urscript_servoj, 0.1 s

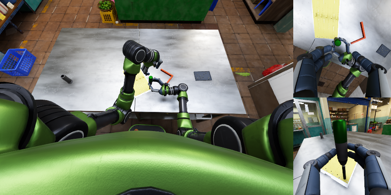R joints 3 -3 86 88 -104 -7, 481 -10 884, 49 87 0, 87 -49 0, 23, tips 0 -21 145, 12 20 146, -12 19 146. L joints -25 16 131 22 -101 156, 479 -9 1050, 18 -8 -98, 49 -85 16, 50, tips 0 34 145, 12 -33 146, -12 -33 146. Torso joints 597. Base. Camera 88 3 1577, 36 2 -93, 6 -100 0
servoj([0.0510, -0.0547, 1.5069, 1.5401, -1.8070, -0.1258]) # right
rq_move(209) # right
set_thumb([0.000, -0.021, 0.145]) # right
set_index([0.012, 0.020, 0.146]) # right
set_middle([-0.012, 0.019, 0.146]) # right
servoj([-0.4372, 0.2810, 2.2941, 0.3762, -1.7582, 2.7306]) # left
rq_move(154) # left
set_thumb([0.000, 0.034, 0.145]) # left
set_index([0.012, -0.033, 0.146]) # left
set_middle([-0.012, -0.033, 0.146]) # left
set_torso([0.597])
set_base([0.000, 0.000, 0.0000])

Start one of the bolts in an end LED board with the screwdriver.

servoj([0.0495, -0.0592, 1.5226, 1.5403, -1.8054, -0.1099]) # right
rq_move(239) # right
set_thumb([0.000, 0.000, 0.136]) # right
set_index([0.012, 0.003, 0.140]) # right
set_middle([-0.012, 0.002, 0.139]) # right
servoj([-0.4370, 0.2818, 2.2941, 0.3764, -1.7590, 2.7310]) # left
set_base([0.000, 0.000, 0.0007])
